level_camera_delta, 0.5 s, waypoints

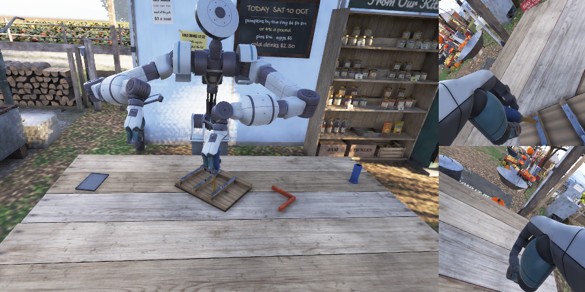R -330 495 1007, 0 100 0, -8 0 -100, 0, tips 24 51 134, 28 65 135, 9 55 83. L 10 577 979, 21 98 2, 41 -11 90, 21, tips 21 -31 153, 34 -74 154, 9 -72 154. Base. Camera 750, 2 43 90, 100 -5 0

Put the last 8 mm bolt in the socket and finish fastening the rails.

R500500500t501503498i501497499m500500500 L498506498500500501485t501474493i498513496m499511495 B500500500
